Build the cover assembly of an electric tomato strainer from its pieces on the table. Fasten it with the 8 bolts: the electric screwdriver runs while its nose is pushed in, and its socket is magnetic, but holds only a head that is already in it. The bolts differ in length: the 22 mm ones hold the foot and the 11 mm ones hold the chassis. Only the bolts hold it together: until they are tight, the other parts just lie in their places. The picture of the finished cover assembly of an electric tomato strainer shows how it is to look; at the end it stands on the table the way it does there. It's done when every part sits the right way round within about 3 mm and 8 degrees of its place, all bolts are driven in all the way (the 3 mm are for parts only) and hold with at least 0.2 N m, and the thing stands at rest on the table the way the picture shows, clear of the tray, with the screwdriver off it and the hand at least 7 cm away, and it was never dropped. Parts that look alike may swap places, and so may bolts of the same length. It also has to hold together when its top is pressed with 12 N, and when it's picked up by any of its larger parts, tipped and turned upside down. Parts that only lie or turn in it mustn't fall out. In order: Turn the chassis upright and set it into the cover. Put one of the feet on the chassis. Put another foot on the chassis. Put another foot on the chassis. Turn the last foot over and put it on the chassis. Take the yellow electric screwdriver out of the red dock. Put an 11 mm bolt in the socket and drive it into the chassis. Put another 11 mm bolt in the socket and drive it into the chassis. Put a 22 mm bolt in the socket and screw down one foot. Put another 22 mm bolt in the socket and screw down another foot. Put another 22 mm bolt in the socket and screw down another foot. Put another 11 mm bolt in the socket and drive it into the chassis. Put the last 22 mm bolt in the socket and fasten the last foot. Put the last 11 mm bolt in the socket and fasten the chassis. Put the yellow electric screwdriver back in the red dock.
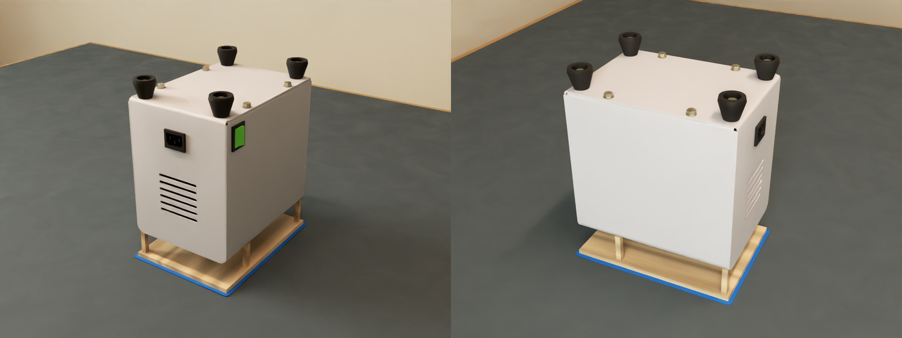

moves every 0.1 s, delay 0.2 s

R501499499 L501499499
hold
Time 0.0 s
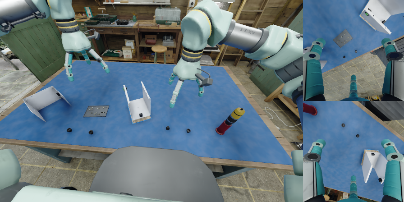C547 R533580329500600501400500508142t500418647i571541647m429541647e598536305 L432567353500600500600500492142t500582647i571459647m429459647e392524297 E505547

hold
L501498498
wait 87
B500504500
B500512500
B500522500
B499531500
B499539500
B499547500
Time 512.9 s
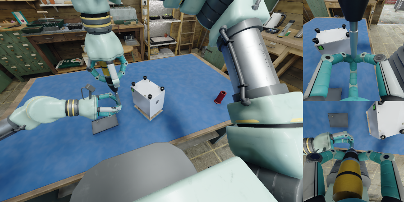C547 R471559320497600501600503493030t500469634i519509634m485511631e542508324 L469592321585537538552454429000t500507633i507496633m494496632e369577250 E481547

R511484504500492501500m516483481
R513485505500490501500
R512487504500491500500 L502499500
R509490502500493500500
Rm516483482
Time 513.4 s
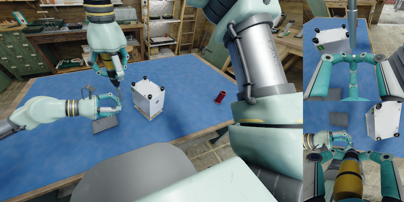C547 R474554322497600502600503503030t500469634i519509634m485511631e545506323 L469592321585537538552454429000t500507633i507496633m494496632e369577250 E481547

Li485508488
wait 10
Lm512508490
hold
Ri488492491 Li485507487
hold
hold
hold
R501499499
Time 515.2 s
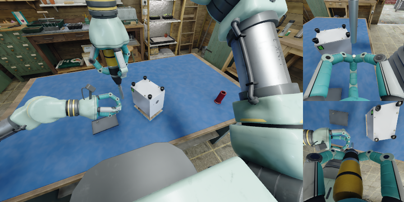C547 R475553322497600501600503507030t500469634i519509634m485511631e546505322 L469592321585537538552454429000t500507633i507496633m494496632e369577250 E481547

R498502497
R495506496501500500500
R491510494
R490512493502500500500
R492512494
R496509495
R499506497
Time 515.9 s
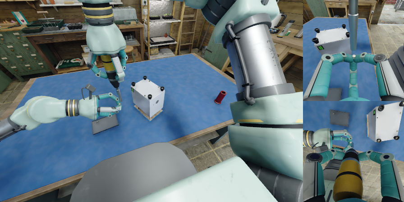C547 R472556321497600502600502507030t500469634i519509634m485511631e543506323 L469592321585537538552454429000t500507633i507496633m494496632e369577250 E481547

R501502498500504500500 L502498499
R501500498500512500500m515483482 Lt500489491
R501500498500519500500m515484483
R500500497500522500500
R500500497500523500500
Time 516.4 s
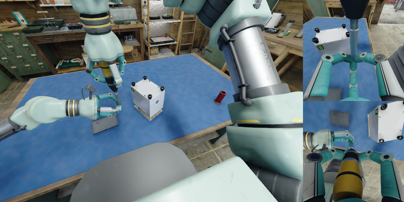C547 R471559320498600503600502503030t500469634i519509634m485511631e542507324 L469592321585538538553453429000t500507633i507496633m494496632e369577250 E481547

R500499497500524501500
R501498498500524501500m515483483
R501498498500524501500 Li486508487
R500498498500524500500
R500498498501524500500
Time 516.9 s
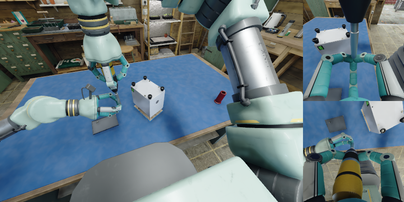C547 R470560319499600503595502469031t500469634i519509634m485511631e541508324 L469592321585537538552454429000t500507633i507496633m494496632e369577250 E481547

R500498498501523500500
R500498498500523500500
R500498498500523501500
R500498498500524501500
R500498498500524500500
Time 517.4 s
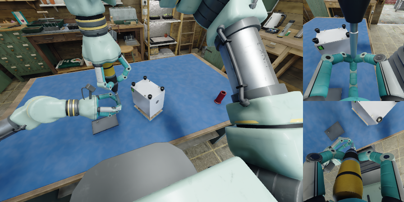C547 R470560319500600504579503439030t500469634i519509634m485511631e540508323 L469592321585537538552454429000t500507633i507497633m494496632e369577250 E481547

R500498498500524500500e495505503
R500498498500524500500
R500498498500523501500
R500498499500523500500m516483482
R500498499500523500500 Li485507487
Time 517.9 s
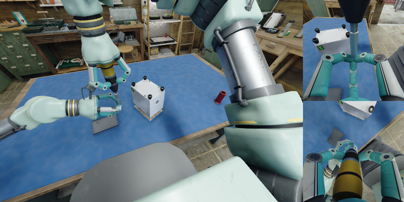C547 R469560319501600504556502417030t500469634i519509634m485511631e538509324 L469592321585537538552454429000t500507633i507497633m494496632e369577250 E481547

R499498499500524500500
R499498499501524501500
R500498499501524501500
R500498499500524501500i487492491
R501498499500516500500
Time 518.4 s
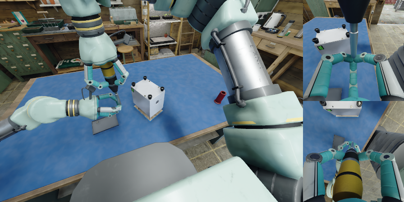C547 R469560318502600503521503402030t500469634i519509634m485511631e537510324 L469592321585537538552454429000t500507633i507497633m494496632e369577250 E481547

R501498499500503500500
R502498499500492500500
R502497498500486501500m515483483
R502496498500488501500
R502495499500492501500 Li485506487
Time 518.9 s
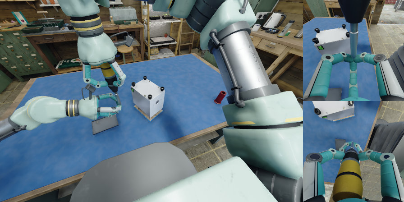C547 R468560318503600503505503400030t500469634i519509634m485511631e536510324 L469592321585537538552453429000t500507633i507497633m494496632e369577250 E481547

Rm516483482
hold
hold
hold
Rm515483482
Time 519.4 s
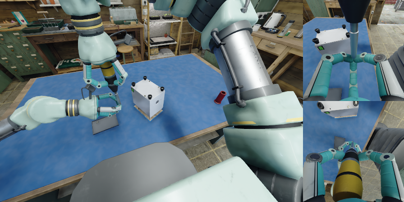C547 R468560318502600503516502401030t500469634i519509634m485511631e537509324 L469592321585537538552454429000t500507633i507497633m494496632e369577250 E481547

R502497499501500500500
hold
hold
Rm515483483
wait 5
Li484505487
hold
R501498499
Lt500492494i489504491m509506493
Lt500498499i496501498m503502499
Lt500501500i501500500m499500500
Lt500503500i502499500m498499500
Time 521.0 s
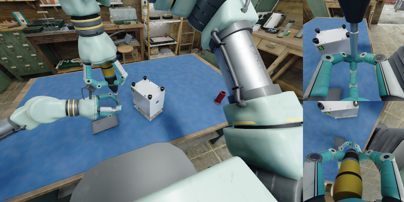C547 R469560318502600503516503401031t500469634i519509634m485511631e537509324 L469592321585537538552454429000t500507633i507497633m494496632e369577250 E481547

Lt500505500i504497500m496498500
Rm516483482 L502499499t500507499i506496499m494497500
Lt500506499m494497500
Rm515483483
Lt500501500i501499500m498499501
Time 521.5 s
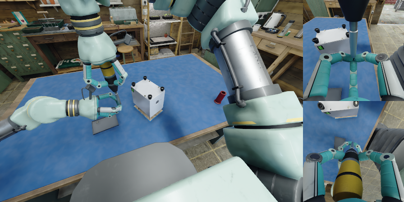C547 R468560318502600504516503401030t500469634i519509634m485511631e537509324 L469592321585537538552453429006t500512633i510495633m491495632e369577250 E481547

hold
hold
hold
R502497499
R502494499
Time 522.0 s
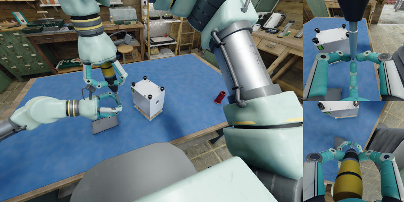C547 R468560318502600504516503401030t500469634i519509634m485511631e537509324 L469592321585537538552454429014t500515633i513493633m487492633e369577250 E481547

R502490499 L501499499
R501485499 L500499498
R501481500 L498500497
R501475503 L495502496
R503472510 L490504494
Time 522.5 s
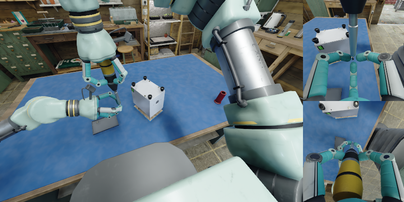C547 R469558318502600504516503401030t500469634i519509634m485510631e537508323 L469592321585537538552454429014t500515633i513493633m487493633e369577250 E481547

R505472526500501500500 L481507492499500501500
R507476542500502500500 L472509492497500504500
R510484555500503500500 L462515496490498510500
R513493561501504500500 L456520502484496516500
R514502564501504500500 L455526507478493522500
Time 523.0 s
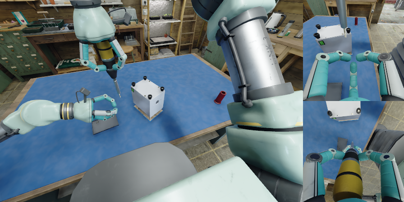C547 R469548326502600503515503401030t500469634i519509634m485510631e537503319 L463595319584539538553453429014t500515633i513493633m487493633e367578244 E481547

R513509565501504500500 L457529510475490526500
R512515561501504500500 L460530512474488528500
R511519555501503500500 L461531514474486530500
R509522542 L463532515476485531500
R507522529501501500500i487491490 L465533516477485532500
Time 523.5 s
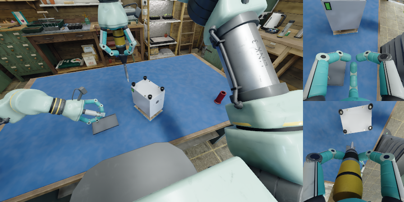C547 R474549353503600503509503400030t500469634i519509634m485510631e534506321 L444607321564571528573454450014t500515633i513492633m487493633e366567246 E481547

R505518516 L466535516479484532500
R503512507 L468537515481484532500e532480549
L470539514485486528500
L474539512489489523500
L481536510494493515500
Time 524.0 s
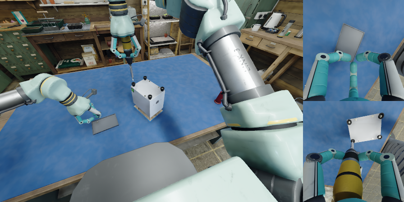C547 R476558366503600503508503400030t500469634i519509634m485510631e532513324 L427623327522597509596480481014t500515633i513492633m487493633e375557263 E481547

L488529507497496509500
R501498498 L494520504
L498512501
L500505500
hold
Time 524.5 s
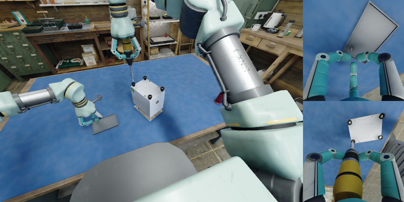C547 R476559366503600503508503400030t500469634i519509634m485510631e532513324 L418638331500600499600500493014t500515633i513492633m487493633e382558273 E481547

hold
hold
hold
hold
hold
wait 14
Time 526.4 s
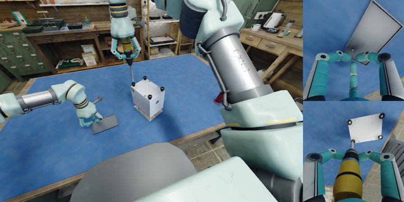C547 R476559366503600503508503400030t500469634i519509634m485510631e532513325 L418639331500600500600500493014t500515633i513492633m487493633e383559274 E481547

hold
R502499498
hold
R502501497
R501502497
R501504497
R501504497
R501505497
R501504497
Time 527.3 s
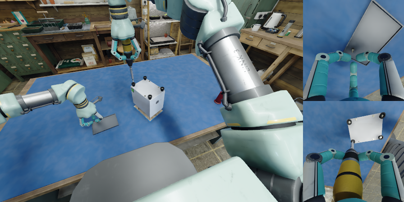C547 R476560365503600503508503400030t500469634i519509634m485510631e532514325 L418639331500600500600500493014t500515633i513492633m487493633e383559274 E481547

R501505497
R501505497
R501505498
R501505499
R501505499
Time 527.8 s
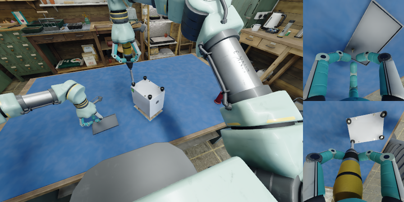C547 R476563365503600503508503400030t500469634i519509634m485510631e534515326 L418639331500600500600500493014t500515633i513492633m487493633e383559274 E481547

R501505498
R501505498
R502505498
R502505499
R502504499
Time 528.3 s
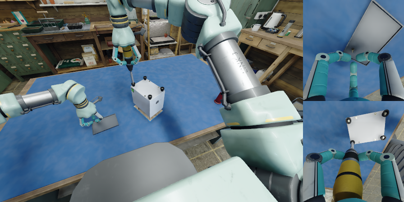C547 R475566365503600503508503400030t500469634i519509634m485510631e534517327 L418639331500600500600500493014t500515633i513492633m487493633e383559274 E481547

R502503499m515484484
R501498499m514484485
hold
R501497499
Rm515484484
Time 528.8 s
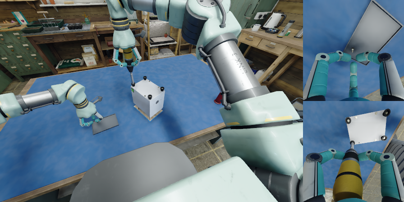C547 R475568365503600503508503400030t500469634i519509633m485510631e535518328 L418639332500600500600500493014t500515633i513492633m487493633e383559274 E481547

hold
hold
hold
hold
hold
hold
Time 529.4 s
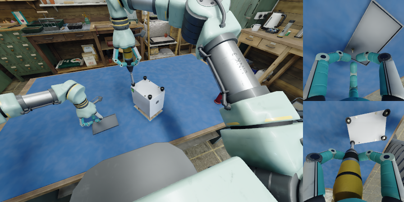C547 R475568365503600503508503400030t500469634i519509634m485510631e535517328 L418639331500600500600500493014t500515633i513492633m487493633e383559274 E481547

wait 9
R501498500
R501499501
R502499501
R503499500
R504499498
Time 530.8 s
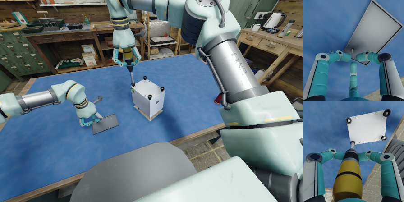C547 R475568365503600503508503400031t500469634i519509633m485510631e534517328 L418639331500600500600500493014t500515633i513492633m487493633e383559274 E481547

Rm514484485
R503499497
R502499497
R501499497
R500498497
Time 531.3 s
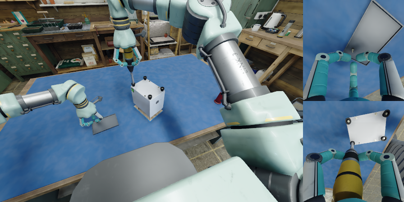C547 R476568365503600503508503400030t500469634i519509633m485510631e535517328 L418639332500600500600500493014t500515633i513492633m487493633e383559274 E481547

R499499498
R498499499m515484484
hold
R499499500
R500498501
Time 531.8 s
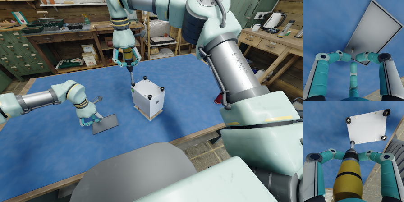C547 R475568365503600503508503400030t500469634i519509633m485510631e535517328 L418639332500600500600500493014t500515633i513492633m487493633e383559274 E481547

R501498502
R503498501
R504498500
R504499498m514484485
R502500497
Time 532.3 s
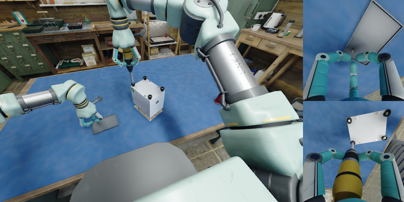C547 R475568366503600503508503400031t500469634i519509633m485510631e533517328 L418639332500600500600500493014t500515633i513492633m487493633e383559274 E481547

R501501497
R501503498
R501504498
R502504499
hold
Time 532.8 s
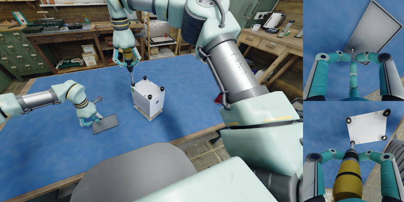C547 R475568365503600503507503400031t500469634i519509633m485510631e534518328 L418639332500600500600500493014t500515633i513492633m487493633e383559274 E481547

R502503499
Ri487491490
hold
R501504500
hold
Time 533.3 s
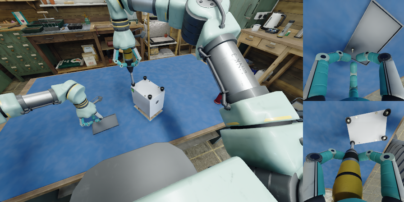C547 R475569365503600503508503400031t500469634i519509633m485510631e535518328 L418639332500600500600500493014t500515633i513492633m487493633e383559274 E481547

R501505500
hold
hold
hold
hold
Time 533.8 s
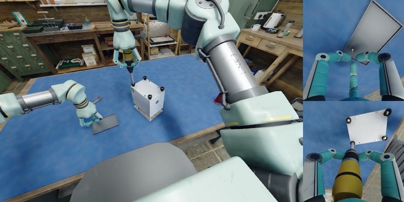C547 R475569365503600503508503400031t500469634i519509633m485510630e535518329 L418639332500600500600500493014t500515633i513492633m487493633e383559274 E481547

R502503499
hold
hold
hold
hold
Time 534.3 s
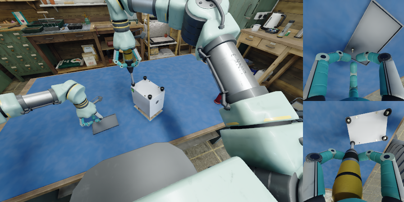C547 R475569365503600503508503400031t500469634i519508633m485510630e535518329 L418639332500600500600500493014t500515633i513492633m487493633e383559274 E481547

hold
R501504500
R501506499
R501508499m514484486
R501509499
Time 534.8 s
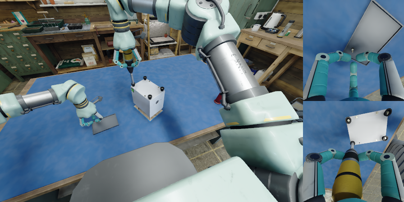C547 R475569365503600503508503400031t500469634i519508633m485510630e535518329 L418639332500600500600500493014t500515633i513492633m487493633e383559274 E481547

R501511499
R501513500
R502514500t500518491i480492486m515490490
hold
R502514501t500518491
